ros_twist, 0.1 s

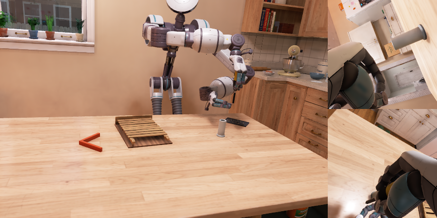R 780 133 272, -13 -2 -99, 96 -25 -12, 21, tips 22 38 153, 33 78 154, 9 80 154. L 773 125 145, 77 64 -8, -64 75 -17, 0, tips 24 -50 133, 28 -65 135, 9 -55 88. Base. Camera 2050 -702 539, -91 30 -29, 29 96 8

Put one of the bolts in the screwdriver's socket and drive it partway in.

right_twist: {linear: {x: 0.000, y: 0.000, z: 0.000}, angular: {x: 0.00, y: 0.00, z: 0.00}}
right_gripper: {position: 0.006}
right_thumb: {thumb_x: 0.000, thumb_y: 0.000, thumb_z: 0.000}
right_index: {index_x: 0.000, index_y: 0.000, index_z: 0.000}
right_middle: {middle_x: 0.000, middle_y: 0.000, middle_z: 0.000}
left_twist: {linear: {x: 0.000, y: 0.000, z: 0.000}, angular: {x: 0.00, y: 0.00, z: 0.00}}
left_gripper: {position: 0.000}
left_thumb: {thumb_x: 0.000, thumb_y: 0.000, thumb_z: 0.000}
left_index: {index_x: 0.000, index_y: 0.000, index_z: 0.000}
left_middle: {middle_x: 0.000, middle_y: 0.000, middle_z: 0.000}
cmd_vel: {linear: {x: 0.000, y: 0.000}, angular: {z: 0.00}}
